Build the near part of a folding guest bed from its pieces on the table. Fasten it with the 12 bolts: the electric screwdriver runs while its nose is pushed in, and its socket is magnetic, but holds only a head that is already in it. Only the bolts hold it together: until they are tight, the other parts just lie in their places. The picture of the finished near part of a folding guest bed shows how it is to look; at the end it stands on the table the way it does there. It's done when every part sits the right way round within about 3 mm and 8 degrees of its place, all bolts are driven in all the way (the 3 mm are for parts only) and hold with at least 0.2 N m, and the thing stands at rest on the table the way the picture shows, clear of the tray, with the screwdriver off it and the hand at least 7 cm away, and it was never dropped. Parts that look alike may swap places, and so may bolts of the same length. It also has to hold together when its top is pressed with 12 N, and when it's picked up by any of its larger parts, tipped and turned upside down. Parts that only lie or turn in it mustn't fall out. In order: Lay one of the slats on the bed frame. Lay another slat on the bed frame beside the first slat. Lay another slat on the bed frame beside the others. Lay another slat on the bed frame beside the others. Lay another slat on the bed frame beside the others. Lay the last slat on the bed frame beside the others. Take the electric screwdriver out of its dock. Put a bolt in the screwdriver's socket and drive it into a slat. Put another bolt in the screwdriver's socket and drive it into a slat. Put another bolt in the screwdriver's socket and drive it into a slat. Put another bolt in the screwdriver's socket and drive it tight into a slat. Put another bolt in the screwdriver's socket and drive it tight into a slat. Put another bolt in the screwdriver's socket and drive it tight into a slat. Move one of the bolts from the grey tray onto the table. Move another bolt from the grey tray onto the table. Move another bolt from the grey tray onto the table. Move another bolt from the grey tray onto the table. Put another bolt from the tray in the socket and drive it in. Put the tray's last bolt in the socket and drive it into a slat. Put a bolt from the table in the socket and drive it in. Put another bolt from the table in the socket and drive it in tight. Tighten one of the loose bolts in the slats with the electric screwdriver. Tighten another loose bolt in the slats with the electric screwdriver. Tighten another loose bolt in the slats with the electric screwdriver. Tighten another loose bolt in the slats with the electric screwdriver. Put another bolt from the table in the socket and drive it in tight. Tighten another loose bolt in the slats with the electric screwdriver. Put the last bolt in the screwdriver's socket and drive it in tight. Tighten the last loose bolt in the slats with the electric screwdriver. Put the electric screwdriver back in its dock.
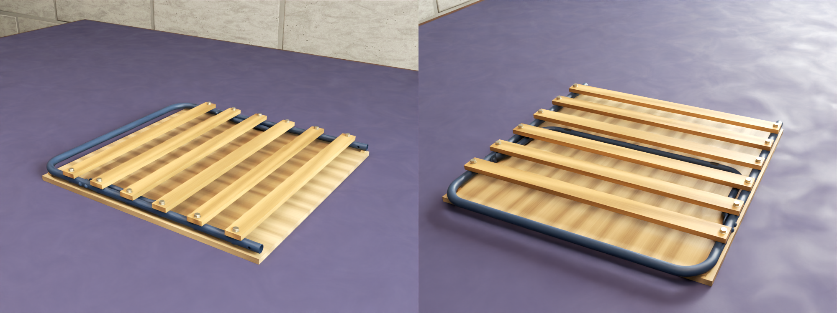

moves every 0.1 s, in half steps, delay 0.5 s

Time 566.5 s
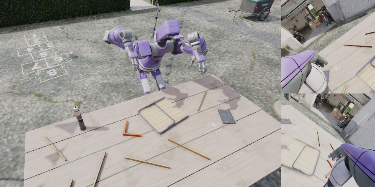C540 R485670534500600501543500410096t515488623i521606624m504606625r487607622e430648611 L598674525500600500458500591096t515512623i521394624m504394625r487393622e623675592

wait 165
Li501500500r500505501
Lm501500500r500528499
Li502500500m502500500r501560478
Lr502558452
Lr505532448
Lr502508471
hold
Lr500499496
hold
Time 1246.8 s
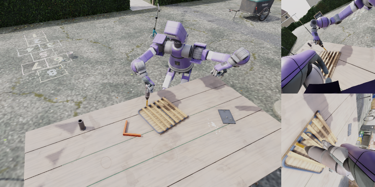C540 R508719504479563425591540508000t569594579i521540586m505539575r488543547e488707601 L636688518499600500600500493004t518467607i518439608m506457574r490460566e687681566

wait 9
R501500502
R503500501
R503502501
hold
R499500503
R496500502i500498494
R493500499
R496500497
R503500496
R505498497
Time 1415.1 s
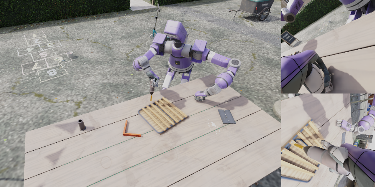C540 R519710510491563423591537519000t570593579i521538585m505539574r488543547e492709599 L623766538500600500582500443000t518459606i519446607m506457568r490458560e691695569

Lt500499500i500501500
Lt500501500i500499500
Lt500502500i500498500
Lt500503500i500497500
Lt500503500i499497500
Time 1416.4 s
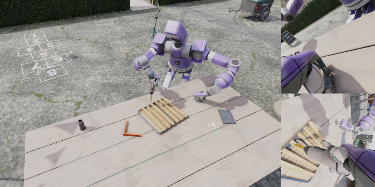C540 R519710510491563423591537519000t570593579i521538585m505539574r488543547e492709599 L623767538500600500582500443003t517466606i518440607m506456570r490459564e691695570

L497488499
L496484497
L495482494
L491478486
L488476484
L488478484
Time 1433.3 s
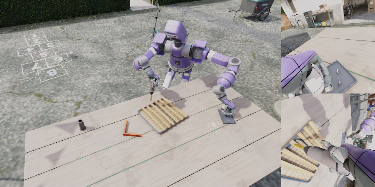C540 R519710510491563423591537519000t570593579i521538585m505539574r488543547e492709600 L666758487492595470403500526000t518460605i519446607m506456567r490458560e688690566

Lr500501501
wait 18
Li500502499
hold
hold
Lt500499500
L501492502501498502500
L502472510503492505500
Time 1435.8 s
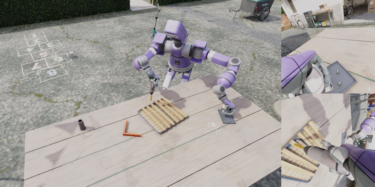C540 R519710510491563423591537519000t570593579i521538585m505539574r488543547e492709600 L666758487492595470403500525000t518460605i519446607m506456568r490459561e688690566

L501452520504484514500
L500444533506474522500
L498448543507464528500
L494460554504454531500
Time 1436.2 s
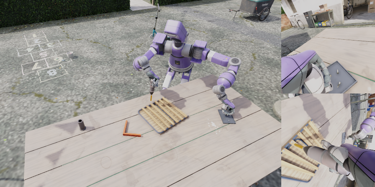C540 R519710510491563423591537519000t570593579i521538585m505539574r488543547e492709600 L666758487492595470403500525000t518460605i519447607m506456568r490459561e688690566

L491474560504446531500
L484486565502440528500
L480494565502438523500
L475502565504436518500
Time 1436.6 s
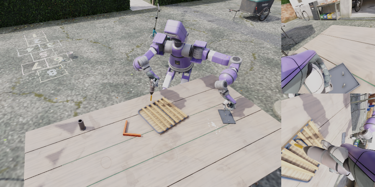C540 R519710510491563423591537519000t570593579i521538585m505539574r488543547e492709600 L666747494484594471401485507000t518460606i519447607m506456568r490459561e692688571

L474506561506434513500
L475508559508434507500
L473510555510436506500
L469512552513436505500
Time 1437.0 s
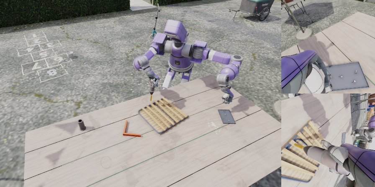C540 R519710510491563423591537519000t570593579i521538585m505539574r488543547e492709600 L663743507478591463412466467000t518460606i519447607m506456568r490459561e695688575

L469514550515436504500
L468514549517434503500
L467516547520434504500
L468518544520436506500
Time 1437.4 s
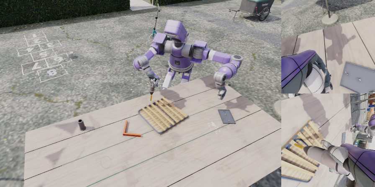C540 R519710510491563423591537519000t570593579i521538585m505539574r488543547e492709600 L657745519490591460440462430000t518460606i519447607m506456568r490459561e694688574

L469520541520436510500
L471522541521438512500
L471528541522438514500
L470536539520440515500
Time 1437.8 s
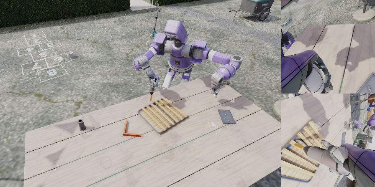C540 R519710510491563423591537519000t570593579i521538585m505539574r488543547e492709600 L651747530505595470480471406000t518460606i519447607m506456568r490459561e692689571

L474542534518448514500
L481548529513458514500
L487548519510470511500
L493540512505482506500
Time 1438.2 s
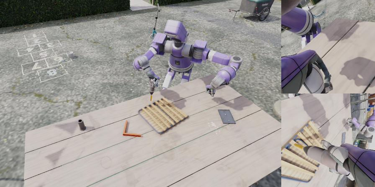C540 R519710510491563423591537519000t570593579i521538585m505539574r488543547e492709600 L645752539508599488525486404000t518460606i519447607m506456568r490459561e693690572

L496530506502492504500
L499518503
L500510500
hold
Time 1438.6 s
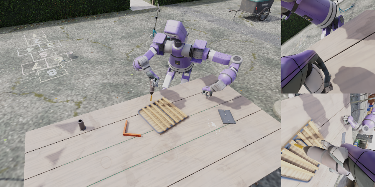C540 R519710510491563423591537519000t570593579i521538585m505539574r488543547e492709600 L640761546501600499554499416000t518460606i519447607m506456568r490459561e695691575

L500502500
hold
hold
hold
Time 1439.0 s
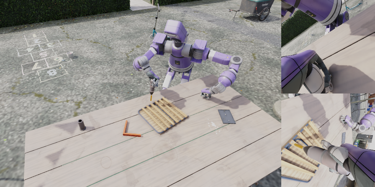C540 R519710510491563423591537519000t570593579i521538585m505539574r488543547e492709600 L640766547500600500557500418000t518460606i519447607m506456568r490459561e695691575

Li500501500
Lt501500500i500501500
Lt500501500i500499500
Lt500502500i500498500
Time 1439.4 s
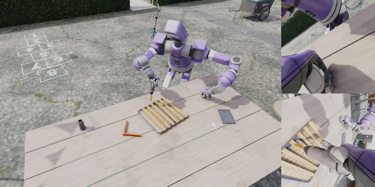C540 R519710510491563423591537519000t570593579i521538585m505539574r488543547e492709600 L640766546500600500557500418000t518460606i519447607m506456568r490459561e695691575

Lt500503500i500497500
Lt500506500i499494500m500500502r500500502
Lr500501504
Li499496501m500500502
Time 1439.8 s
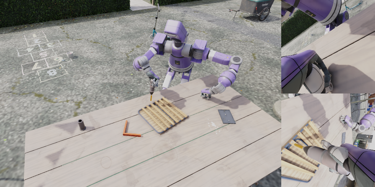C540 R519710510491563423591537519000t570593579i521538585m505539574r488543547e492709600 L640766547500600500557500418000t518460606i519447607m506456568r490459561e695691575

Lt500502501m500500502r500500503
Lm500500502
Lm500500502
Lm500500502
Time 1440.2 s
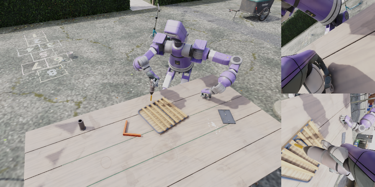C540 R519710510491563423591537519000t570593579i521538585m505539574r488543547e492709600 L640766547500600500557500418002t518465606i518441607m506456569r490460563e695691575

L500498500m500500502
L500492500
L497486499m500500502
L494482496
L490480494
L484476490
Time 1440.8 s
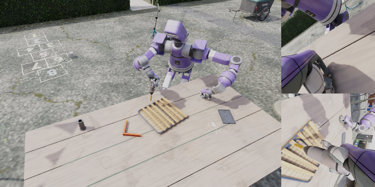C540 R519710510491563423591537519000t570593579i521538585m505539574r488543547e492709600 L640766547500600500557500418005t518467606i518439608m506456573r490460566e695691575

L483478488
L484480490
L488486493
L494494496
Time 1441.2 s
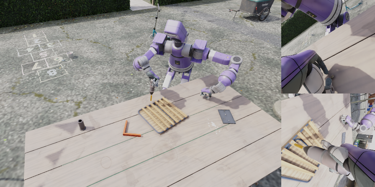C540 R519710510491563423591537519000t570593579i521538585m505539574r488543547e492709600 L638763546500600500557500418005t518468607i518439608m507456575r490460566e695691575

hold
hold
hold
hold
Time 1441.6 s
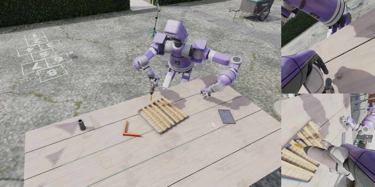C540 R519710510491563423591537519000t570593579i521538585m505539574r488543547e492709600 L635759544500600500557500418005t518468607i518439608m507456575r490460566e693691573

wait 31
L503490496500496500500
L508468489502492499500
L516448477502484499500
L523440460502472499500
L535444443501460497500
L544456430501452497500
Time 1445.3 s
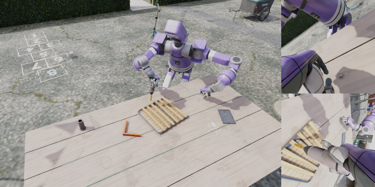C540 R519710510491563423591537519000t570593579i521538585m505539574r488543547e492709600 L635758543500600500557500418005t518468607i518439608m507456575r490460566e693691573

L551470420504446498500
L554484414504442498500
L555496412504440498500
L555506412503438496500
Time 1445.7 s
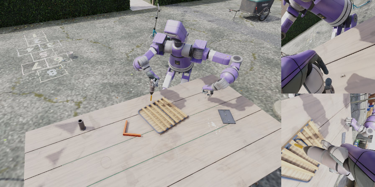C540 R519710510491563423591537519000t570593579i521538585m505539574r488543547e492709600 L639748537500600501570501428005t518468607i518439608m507456575r490460566e695689575

L555514412503438496500
L556524413504440498500
L554536417502444499500
L547546427502450499500e470510465
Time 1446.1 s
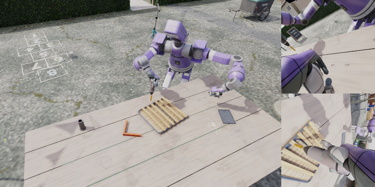C540 R519710510491563423591537519000t570593579i521538585m505539574r488543547e492709600 L650742520500600504592501461005t518468607i518439608m507456575r490460566e693689573

L540552439502458499500
L528552456499470498500
L518546472499482498500
L507522488499492498500
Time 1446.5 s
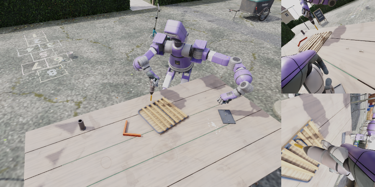C540 R519710510491563423591537519000t570593579i521538585m505539574r488543547e492709600 L661745501498600508600501504005t518468607i518439608m507456575r490460566e688691566

hold
hold
L500502500
hold
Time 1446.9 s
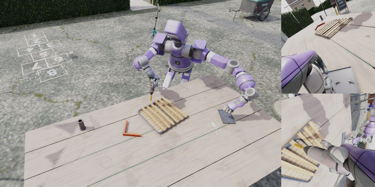C540 R518710510490563423591537519000t570593579i521538585m505539574r488543547e492709600 L668756490496600509595501531005t518468607i518439608m507456575r490460566e682695560

hold
hold
hold
hold
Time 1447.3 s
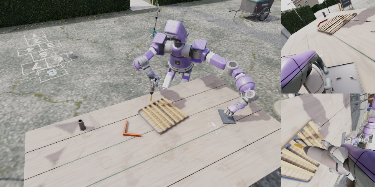C540 R519710510491563423591537519000t570593579i521538585m505539574r488543547e492709600 L669757489496600509594501533005t518468607i518439608m507456575r490460566e682695560

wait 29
L501500502
L498506505506496504500
L496512511514492507500
L494518516522488509500
L494520516522488509500
L496522515520490508500
L496520511514494507500
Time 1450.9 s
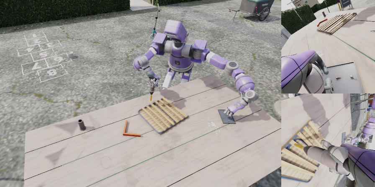C540 R519710510491563423591537519000t570593579i521538585m505539574r488543547e492709599 L669758489496600509594501533005t518468607i518439608m507456575r490460566e681695559

L498518505508496503500
L499514503
hold
L500502500
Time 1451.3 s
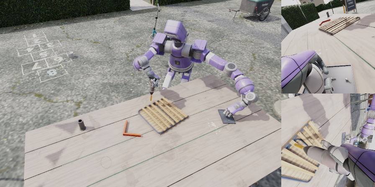C540 R519710510491563423591537519000t570593579i521538585m505539574r488543547e492709599 L667761493489597523591501541005t518468607i518439608m507456575r490460566e677699556

hold
hold
hold
hold
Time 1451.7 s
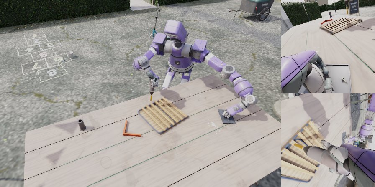C540 R519710510491563423591537519000t570593579i521538585m505539574r488543547e492709599 L667765494486595527590501543005t518468607i518439608m507456575r490460566e675701555

hold
L500502500
L500504500
hold
L500502500
L501502502
L501504502
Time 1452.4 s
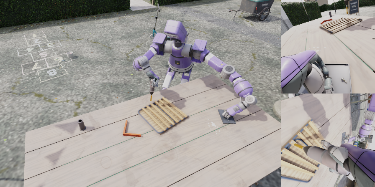C540 R519710510491563423591537519000t570593579i521538585m505539574r488543547e492709600 L667765494486595527590501543005t518468607i518439608m507456575r490460566e675701555

L500504500
L500500500
Lt499500500
hold
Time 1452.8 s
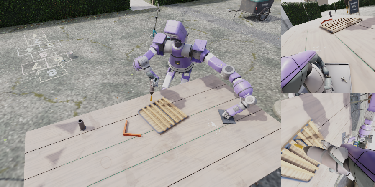C540 R519710510491563423591537519000t570593579i521538585m505539574r488543547e492709600 L667766494486595527590501543005t518467606i518439608m507456575r490460566e674702555

hold
hold
hold
hold
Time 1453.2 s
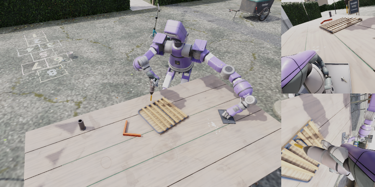C540 R519710510491563423591537519000t570593579i521538585m505539574r488543547e492709600 L667766494486595527590501543005t517467606i518439608m507456575r490460566e674702555

hold
L500504500
Lt500499500i500501499
Lt501497499i501504498m500500498r500500499
Lt501495498i501505498m500500497r500500497
L498504501m500500497
Lm500500497r500500497
L502498499t500498500i500501500m500500497r500500497
L502498499i500501500m500500497
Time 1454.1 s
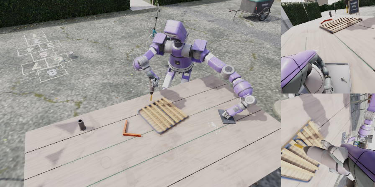C540 R519710510491563423591537519000t570593579i521538585m505539574r488543547e492709600 L667766494486595527590501543003t518466606i518440607m507456574r490460565e674702554

Li500502500m500500497r500499497
Lt500498500i500501500m500500497r500499497
Lm500500497
L501500502t499503502i499496502m500500497r500499498
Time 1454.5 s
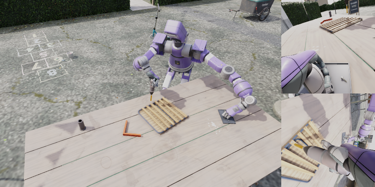C540 R519710510491563423591537519000t570593579i521538585m505539574r488543547e492709600 L667766494486595527590501543000t518462604i519444606m507456570r490459561e674702554

L501502502m500500501r500500502
Lt499504502m499500509r500502509
Lt500501501
Lt500498500i500502500m500500505r500501505
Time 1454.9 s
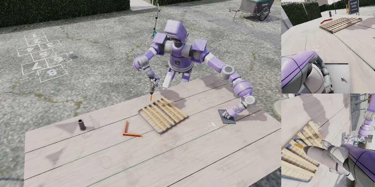C540 R519710510491563423591537519000t570593579i521538585m505539574r488543547e492709600 L667766494486595527590501543000t518460604i519446606m507456566r490458558e674702554

Lt500496499i501504499m500500498r500499498
Lr500500497
Lt500497499m500500497r500500497
Lm500500497r500500497
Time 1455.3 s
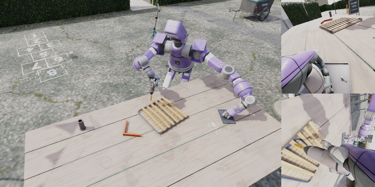C540 R518710510491563423591537519000t570593579i521538585m505539574r488543547e492709600 L667766494486595527590501543000t518462605i519443607m506457572r490460565e674702554

Lt500498499i500502499m500500497
Lm500500497r500500497
Lm500500497r500499497
Lm500500497
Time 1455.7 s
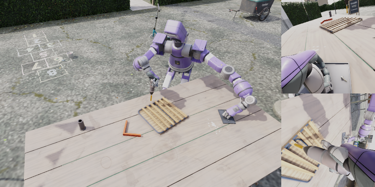C540 R519710510491563423591537519000t570593579i521538585m505539574r488543547e492709600 L667766494486595527590501543000t518459605i519446606m506457570r490460563e674702554

Lm500500497r500499498
Lm500499498r500499498
hold
Lm500499499r500499499
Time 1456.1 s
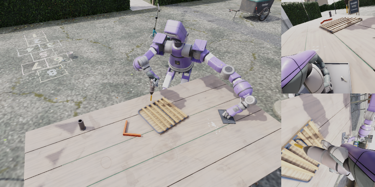C540 R519710510491563423591537519000t570593579i521538585m505539574r488543547e492709600 L667766494486595527590501543000t518459605i519446606m506457566r490459559e674702554

Lr500499499
hold
L500500500t500498500i500502500
L500494500t500499500i500501500m500500501r500500501
L501488502m500500502
L501482502t500499500r500501502
L500474500m500501503r500501503
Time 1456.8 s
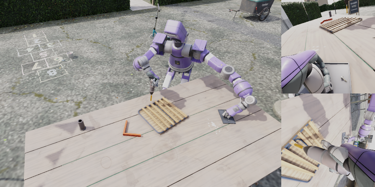C540 R519710510491563423591537519000t570593579i521538585m505539574r488543547e492709600 L667766494486595527590501543000t518459605i519446606m506455563r490457556e674702554

L497466499
L498468501m500500503
L500480500m500500502r500501501
hold
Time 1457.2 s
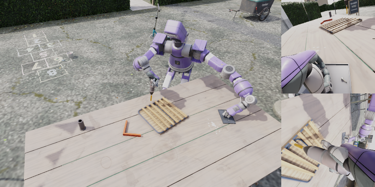C540 R519710510491563423591537519000t570593579i521538585m505539574r488543547e492709599 L667764494486595527590501543000t518459605i519446607m506455564r490457557e676701555

L500500500
hold
hold
hold
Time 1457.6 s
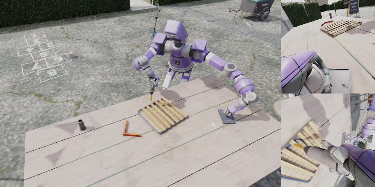C540 R519710510491563423591537519000t570593579i521538585m505539574r488543547e492709600 L667758494486595527590500543000t518459605i519446607m506456567r490458559e678697557

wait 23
L499494503
L494474512500504500500i500501500
L488456526500510500500
L477448544500518500500
L466448558500524500500
L458458571501528502500
